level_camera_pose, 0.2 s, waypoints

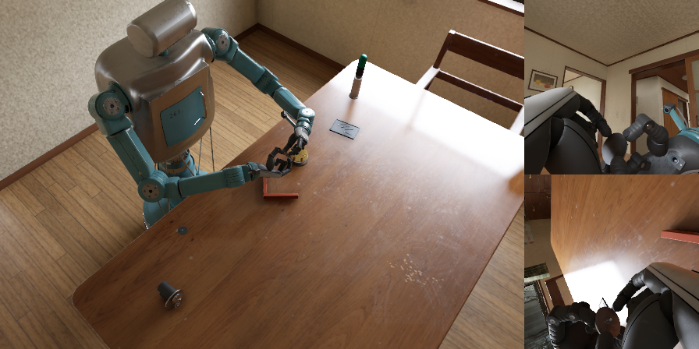R 100 1099 952, 62 -34 71, 57 81 -11, 17, tips 16 25 107, 17 69 108, 6 45 63. L 96 1102 943, -59 34 -73, -40 66 63, 18, tips 17 -24 107, 17 -69 108, 6 -45 65. Base. Camera 2031, 1 79 61, 100 -1 0
R525775488562466571557581489017t500500500i500500500m500500500 L524776486441534427460566563018t500500500i500500500m500500500 B500500500

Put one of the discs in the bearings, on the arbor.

R525775488562466571557581489022t500496500i500504500m500500501 L524776486441534427460566563002t500498499i501505498
